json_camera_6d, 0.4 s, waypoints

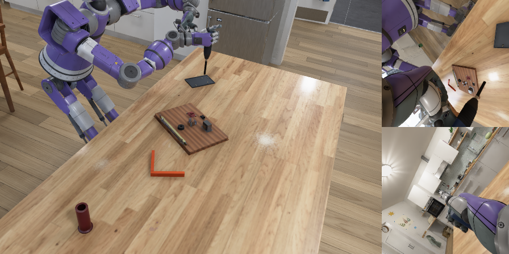R 126 -461 1592, 70 -46 55, 71 44 -54, 0, tips 66 95 80, 22 39 79, 5 37 77, -11 35 74. L 11 -432 1622, 48 78 -40, 85 -53 -2, 0, tips 17 -39 106, 19 -52 108, 6 -45 62, -10 -43 55. Base. Camera 1717, 8 -78 -62
{"right": {"position": [0.126, -0.461, 1.592], "rotation": [-0.006, -0.769, -0.639, 0.713, 0.445, -0.542], "gripper": 0.000, "thumb": [0.066, 0.095, 0.080], "index": [0.022, 0.039, 0.079], "middle": [0.005, 0.037, 0.077], "ring": [-0.011, 0.035, 0.074]}, "left": {"position": [0.011, -0.432, 1.622], "rotation": [0.227, 0.329, 0.917, 0.845, -0.534, -0.018], "gripper": 0.000, "thumb": [0.017, -0.039, 0.106], "index": [0.019, -0.052, 0.108], "middle": [0.006, -0.045, 0.062], "ring": [-0.010, -0.043, 0.055]}, "base": [0.000, 0.000, 0.000]}

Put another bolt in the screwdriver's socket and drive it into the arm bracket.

{"right": {"position": [0.126, -0.461, 1.592], "rotation": [-0.003, -0.772, -0.635, 0.712, 0.444, -0.543], "gripper": 0.000, "thumb": [0.064, 0.095, 0.080], "index": [0.022, 0.041, 0.072], "middle": [0.005, 0.039, 0.070], "ring": [-0.011, 0.036, 0.070]}, "left": {"position": [0.006, -0.396, 1.652], "rotation": [0.128, 0.454, 0.882, 0.851, -0.507, 0.138], "gripper": 0.001, "thumb": [0.017, -0.042, 0.105], "index": [0.020, -0.048, 0.105], "middle": [0.006, -0.045, 0.063], "ring": [-0.010, -0.043, 0.055]}, "base": [0.000, 0.000, 0.000]}
